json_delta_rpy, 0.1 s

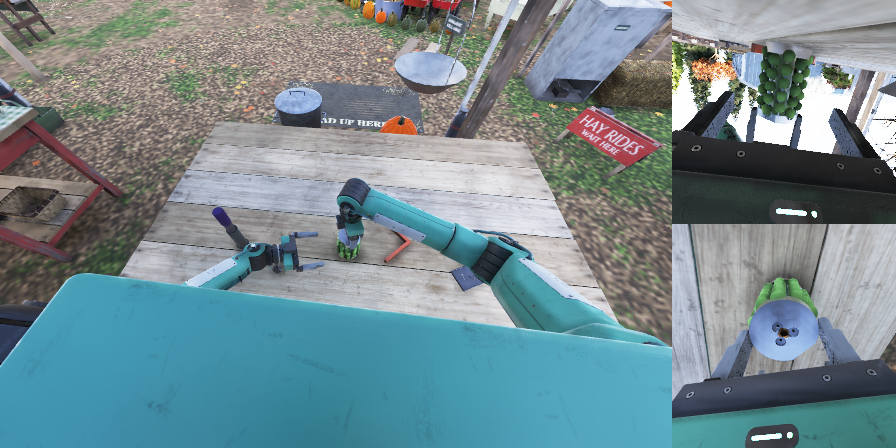R 495 9 127, 0 0 -100, -94 -35 0, 76. L 455 116 72, 34 -92 -18, 94 35 0, 110. Base. Camera 123 10 790, 52 6 -85, 12 -99 0

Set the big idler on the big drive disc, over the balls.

{"right": {"position": {"x": 0.5, "y": 0.1, "z": -1.5}, "grip": 0.60}}
